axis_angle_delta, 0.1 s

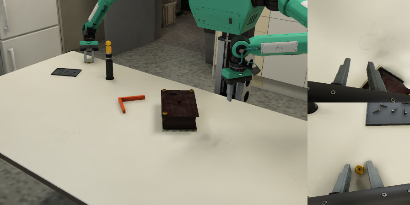R 253 -777 16, 54 46 -71, 64 -76 0, 32. L 486 284 182, 1 0 -100, 87 -50 1, 34. Base. Camera 1791 862 860, -71 -53 -45, -60 80 1

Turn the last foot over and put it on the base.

right position: 0.0 0.1 0.1; gripper: 0.0
left position: 0.0 0.0 0.0
